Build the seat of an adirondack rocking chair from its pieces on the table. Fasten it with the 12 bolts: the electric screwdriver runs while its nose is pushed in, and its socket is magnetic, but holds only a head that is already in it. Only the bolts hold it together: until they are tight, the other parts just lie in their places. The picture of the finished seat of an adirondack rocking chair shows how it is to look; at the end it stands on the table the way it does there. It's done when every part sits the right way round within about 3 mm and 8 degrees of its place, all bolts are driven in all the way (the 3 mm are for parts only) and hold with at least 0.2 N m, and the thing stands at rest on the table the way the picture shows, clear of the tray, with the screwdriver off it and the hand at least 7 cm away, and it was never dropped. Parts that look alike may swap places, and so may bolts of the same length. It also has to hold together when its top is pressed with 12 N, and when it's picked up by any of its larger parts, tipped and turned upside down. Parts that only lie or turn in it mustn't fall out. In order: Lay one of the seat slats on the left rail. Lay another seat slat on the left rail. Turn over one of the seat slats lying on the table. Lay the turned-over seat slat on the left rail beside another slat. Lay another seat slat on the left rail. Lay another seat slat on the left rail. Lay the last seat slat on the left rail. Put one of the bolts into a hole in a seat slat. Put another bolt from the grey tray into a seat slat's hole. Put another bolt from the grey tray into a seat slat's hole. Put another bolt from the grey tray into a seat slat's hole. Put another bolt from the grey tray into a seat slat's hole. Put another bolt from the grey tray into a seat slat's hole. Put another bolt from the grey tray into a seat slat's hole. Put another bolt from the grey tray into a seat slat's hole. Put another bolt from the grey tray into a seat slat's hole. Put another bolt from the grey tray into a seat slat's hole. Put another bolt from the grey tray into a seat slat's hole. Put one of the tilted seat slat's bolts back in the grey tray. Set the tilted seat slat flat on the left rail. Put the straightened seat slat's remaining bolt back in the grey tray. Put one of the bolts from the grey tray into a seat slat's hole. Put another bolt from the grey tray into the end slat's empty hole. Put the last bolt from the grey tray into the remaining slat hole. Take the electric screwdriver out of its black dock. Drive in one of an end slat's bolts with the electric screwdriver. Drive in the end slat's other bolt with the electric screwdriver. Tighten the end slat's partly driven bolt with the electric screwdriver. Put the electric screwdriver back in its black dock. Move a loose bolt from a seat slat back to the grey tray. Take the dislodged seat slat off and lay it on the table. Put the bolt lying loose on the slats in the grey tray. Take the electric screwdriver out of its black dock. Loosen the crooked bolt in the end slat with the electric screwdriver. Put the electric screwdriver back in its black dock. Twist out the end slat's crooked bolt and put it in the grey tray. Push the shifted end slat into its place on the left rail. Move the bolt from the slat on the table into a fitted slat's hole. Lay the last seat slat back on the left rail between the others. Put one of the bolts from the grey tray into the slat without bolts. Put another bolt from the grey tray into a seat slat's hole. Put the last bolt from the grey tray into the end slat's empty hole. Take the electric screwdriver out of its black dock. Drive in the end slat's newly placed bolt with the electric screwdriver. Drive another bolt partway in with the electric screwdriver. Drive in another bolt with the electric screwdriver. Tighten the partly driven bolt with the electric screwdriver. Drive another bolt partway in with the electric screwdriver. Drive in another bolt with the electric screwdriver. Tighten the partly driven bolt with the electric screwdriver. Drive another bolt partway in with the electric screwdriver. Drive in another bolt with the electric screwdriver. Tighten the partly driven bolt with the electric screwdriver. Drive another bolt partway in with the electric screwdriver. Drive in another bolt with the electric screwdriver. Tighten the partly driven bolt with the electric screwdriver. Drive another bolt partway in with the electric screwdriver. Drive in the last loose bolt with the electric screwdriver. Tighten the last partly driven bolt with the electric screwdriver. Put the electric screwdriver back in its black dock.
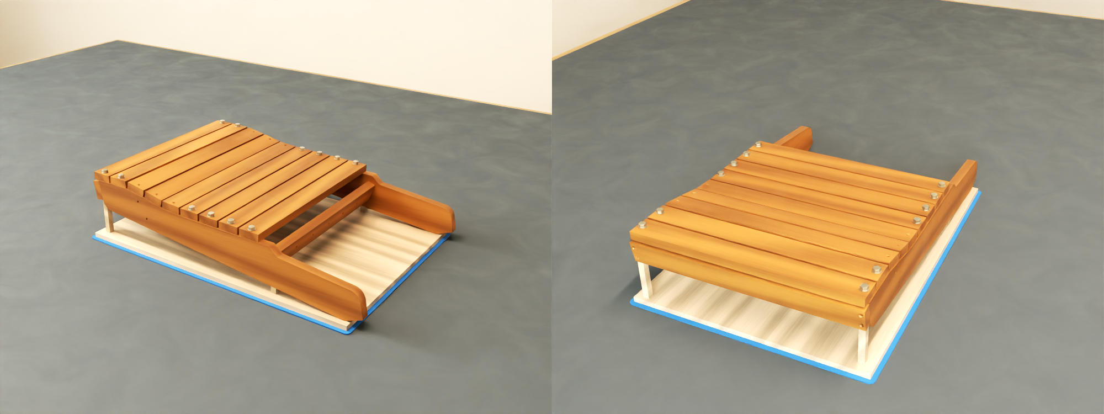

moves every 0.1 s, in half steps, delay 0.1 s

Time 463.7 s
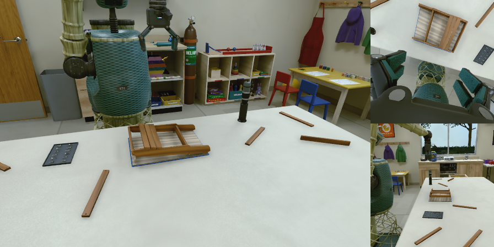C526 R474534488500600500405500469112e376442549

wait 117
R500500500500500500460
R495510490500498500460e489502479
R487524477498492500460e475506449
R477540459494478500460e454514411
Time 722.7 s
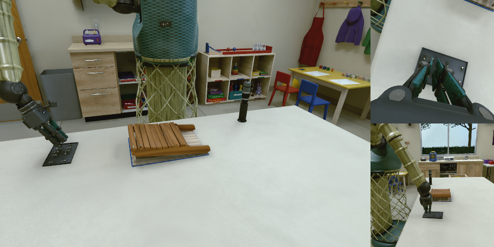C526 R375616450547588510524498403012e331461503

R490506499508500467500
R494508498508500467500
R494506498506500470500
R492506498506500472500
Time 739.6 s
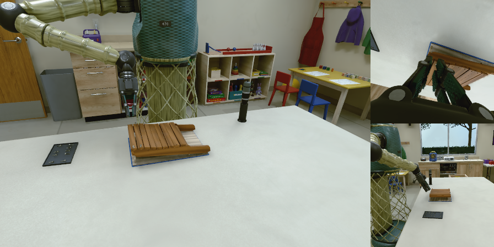C526 R442598480513587453595503530013e321508513

R417508461515456545503
R417514461517454545503
R417514461519452545496
R418514463521452545500e505456490
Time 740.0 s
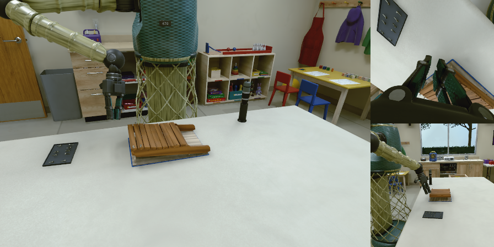C526 R425598472498593462578525558016e319495513

R417514461523452543500
R417516461527452540500
R419516461530452538500
R419514461532452536500e519470481
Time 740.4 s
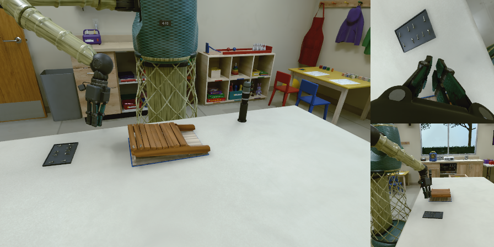C526 R405602463479595476537531588012e320486511

R420514463534452534500
R418516465536452532500
R424524465534458528500
R432540468532464524500e530504470
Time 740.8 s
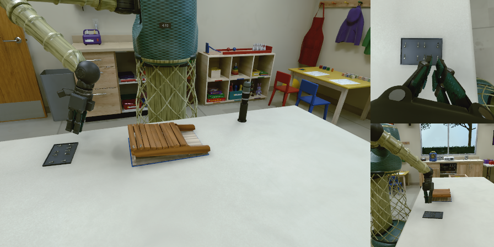C526 R388606455464592489498511599012e324480507

R455546479521476515500
R479544491508490505500
R494528500
hold
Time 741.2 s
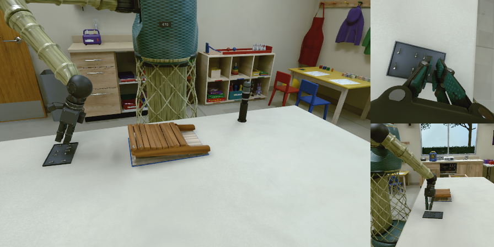C526 R379615451457590495484498599012e329482502

R502500500
hold
hold
R500500502
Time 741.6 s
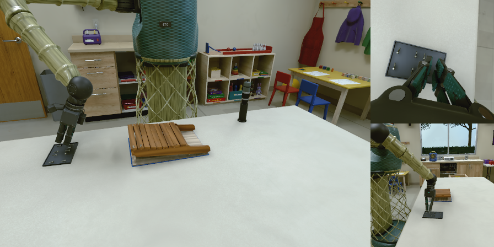C526 R379615451457590495484498599012e329482502

hold
hold
hold
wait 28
R502500500500500506500
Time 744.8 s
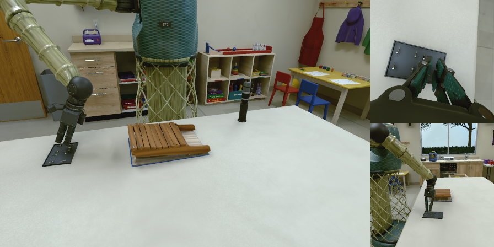C526 R379615451457590495484498599012e329482502

R506502500497498516500
R508504502496498526500
R510506503494500532500
R510506501494500534500
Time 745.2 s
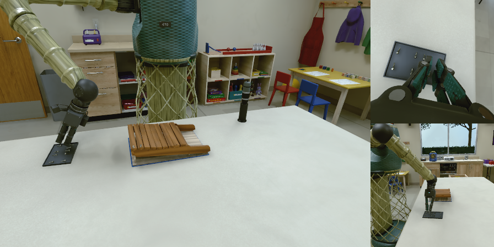C526 R380616452448585493483498599012e335483497

R510506501494500534500e567522454
R510506499494498532500
R508508503496498528500
R508506502497500522500
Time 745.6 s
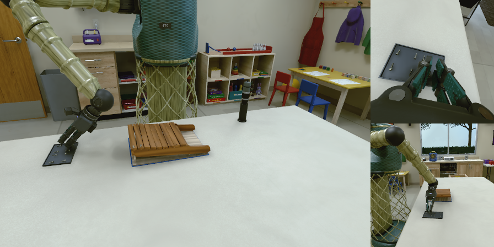C526 R382618452429569489483498599012e349487487

R504508502
R502506500498500504500
R498506502
hold
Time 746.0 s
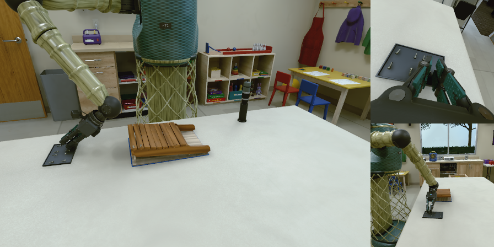C526 R383619452422562488483498599012e356490484

R500502500
R502502500500500500488
hold
hold
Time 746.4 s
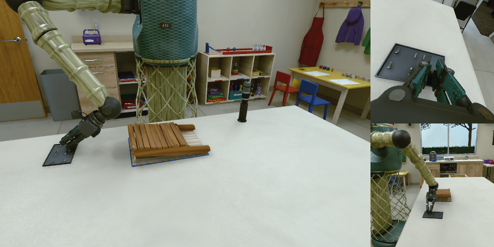C526 R382620452422561488483498599012e356490483

hold
hold
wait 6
R500488502
R500470502
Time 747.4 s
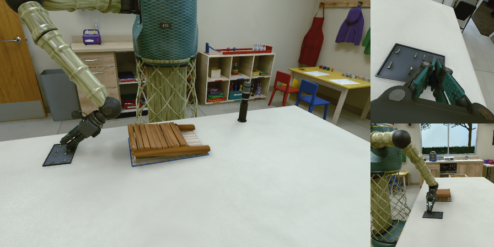C526 R383619452422561488483498599006e356490483

R508450505494504494500
R523438513481508485500
R537444522468514474500
R550460529460520464500e438486538
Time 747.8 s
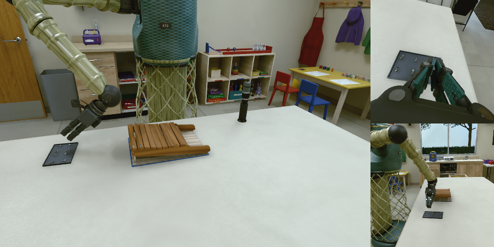C526 R385610453425565486486505599006e351483486

R556474533457526459500
R560482534457528457500
R560490536459528454500
R564488534463528452500e446526541
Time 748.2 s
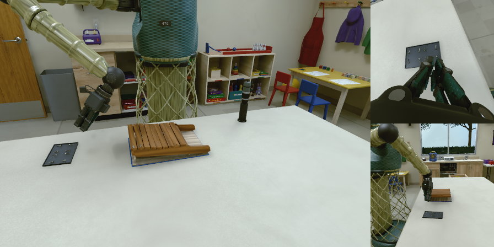C526 R398603461445579474513539591006e339482494

R564488536467530450500
R562488536469532450500
R562488536473534450500
R564490538477534447500
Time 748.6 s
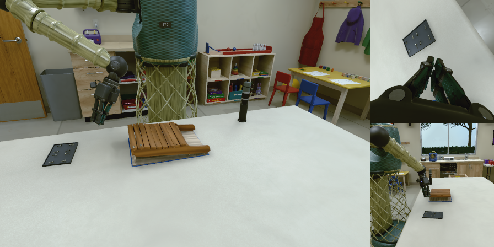C526 R412600468468587464549548573006e329488502

R564490538481534445500e455544547
R562488538482534443500
R562488536486534443500
R564490536490534442500
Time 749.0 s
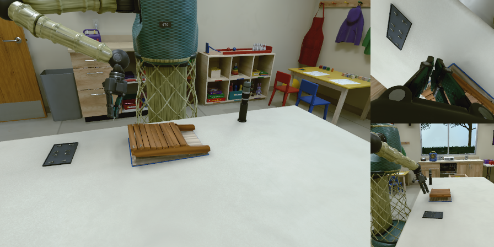C526 R424598476490590457578534552006e321496511

R562506534495528450500
R552524531498520464500
R535536522499510478500
R517538509
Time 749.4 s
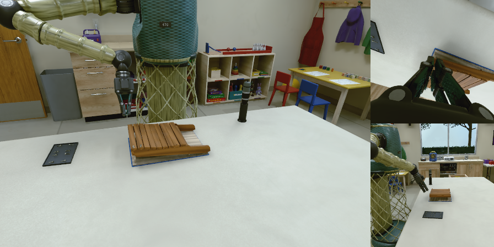C526 R437600483512587453595504532006e318505516

R504528504
hold
R500502502
R500500500500502500500
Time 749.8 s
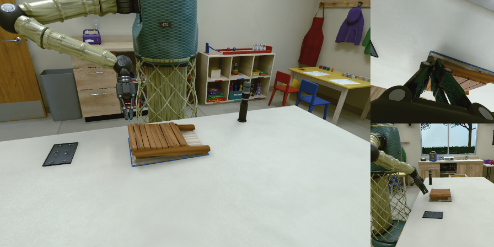C526 R438604484514587452595502532006e318509516

hold
R500500500500500500500
hold
hold
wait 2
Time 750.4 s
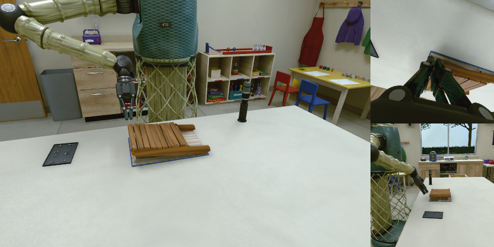C526 R438604484514587452595502531006e318509516

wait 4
R502500500
R504500496
R505502490
R505504486
R505504486
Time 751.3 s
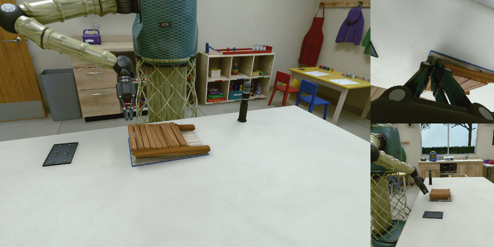C526 R438604483514587452595502531006e319509515

R503502488
R503500490
R504500494
hold
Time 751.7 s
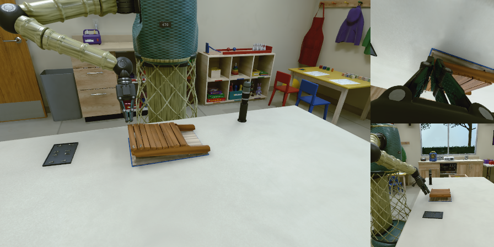C526 R439605480514587452595502531006e320509514

hold
R500500500
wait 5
R502502500
R502504500
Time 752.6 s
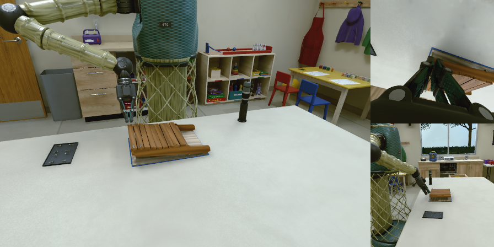C526 R439605480514587452595502531006e320509514

R500504502
R500504502
hold
R500504500
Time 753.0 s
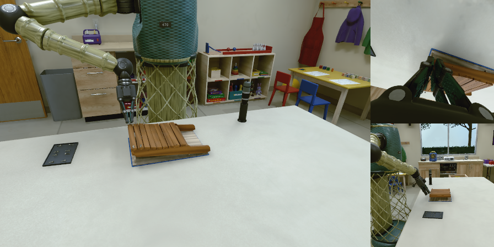C526 R439606480514587452595502531006e321509514

R502504500
R502504500
R502504500
hold
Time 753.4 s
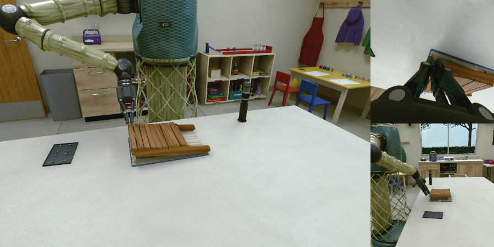C526 R439607480514587452595502531006e321510514

R500502500
R500502500
hold
hold
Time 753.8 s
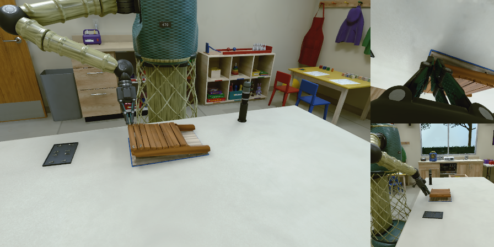C526 R439608480514587452595502531006e321510514

hold
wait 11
R500500500500500500514
R500500500500500500507
hold
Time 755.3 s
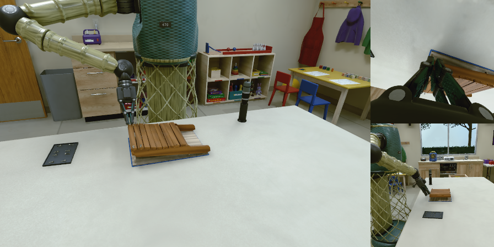C526 R439608480514587452595502531007e321510514

hold
R502500500
hold
hold
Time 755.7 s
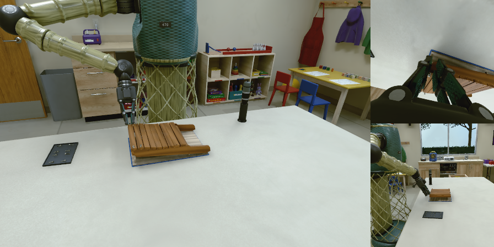C526 R439608480514587452595502531013e321510514

hold
hold
hold
hold
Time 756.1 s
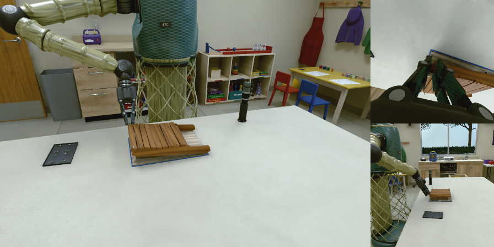C526 R440608480514587452595502531013e321510513

hold
hold
hold
hold
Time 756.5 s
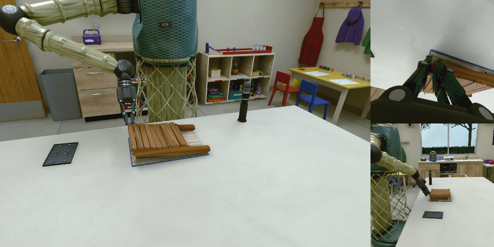C526 R440608480514587452595502531013e321510513

R500488502
R500472502
R492454495500498504500
R477444485500492508500
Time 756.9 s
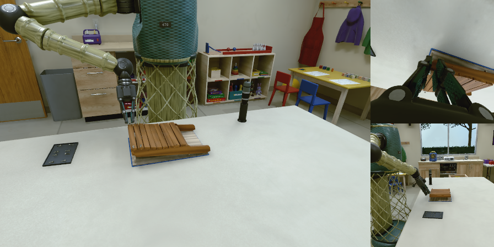C526 R439605480514587452595502531013e320509514

R458458475505482520500
R438484464510468535503e490444503
R429506456513460543503
R427514454515456545503
